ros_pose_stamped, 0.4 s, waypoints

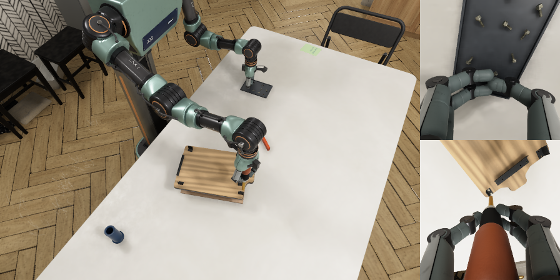R 673 -320 234, 0 -3 -100, 26 97 -3, 18, tips 0 -18 145, 12 16 146, -12 18 146. L 409 273 12, 0 1 -100, 30 -95 -1, 0, tips 0 6 128, 12 -4 130, -12 -4 130. Base. Camera 828 -720 1088, -32 45 -83, 86 52 -5
right_pose: {position: {x: 0.6726, y: -0.3199, z: 0.2336}, orientation: {x: 0.129, y: 0.992, z: -0.016, w: 0.005}}
right_gripper: {position: 0.0184}
right_thumb: {thumb_x: 0.0000, thumb_y: -0.0184, thumb_z: 0.1455}
right_index: {index_x: 0.0115, index_y: 0.0163, index_z: 0.1463}
right_middle: {middle_x: -0.0115, middle_y: 0.0178, middle_z: 0.1456}
left_pose: {position: {x: 0.4087, y: 0.2727, z: 0.0120}, orientation: {x: -0.988, y: -0.152, z: -0.001, w: 0.005}}
left_gripper: {position: 0.0000}
left_thumb: {thumb_x: 0.0000, thumb_y: 0.0057, thumb_z: 0.1283}
left_index: {index_x: 0.0115, index_y: -0.0038, index_z: 0.1296}
left_middle: {middle_x: -0.0115, middle_y: -0.0037, middle_z: 0.1298}
base: {forward: 0.0000, left: 0.0000, turn_left: 0.000}

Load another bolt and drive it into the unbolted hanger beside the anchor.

right_pose: {position: {x: 0.6724, y: -0.3198, z: 0.2346}, orientation: {x: 0.129, y: 0.992, z: -0.016, w: 0.005}}
right_gripper: {position: 0.0038}
right_thumb: {thumb_x: 0.0000, thumb_y: 0.0141, thumb_z: 0.1279}
right_index: {index_x: 0.0115, index_y: -0.0085, index_z: 0.1345}
right_middle: {middle_x: -0.0115, middle_y: -0.0086, middle_z: 0.1335}
left_pose: {position: {x: 0.4085, y: 0.2732, z: 0.0344}, orientation: {x: -0.988, y: -0.152, z: -0.001, w: 0.005}}
left_gripper: {position: 0.0001}
left_thumb: {thumb_x: 0.0000, thumb_y: 0.0042, thumb_z: 0.1274}
left_index: {index_x: 0.0115, index_y: -0.0022, index_z: 0.1288}
left_middle: {middle_x: -0.0115, middle_y: -0.0020, middle_z: 0.1287}
base: {forward: -0.0001, left: 0.0000, turn_left: 0.000}
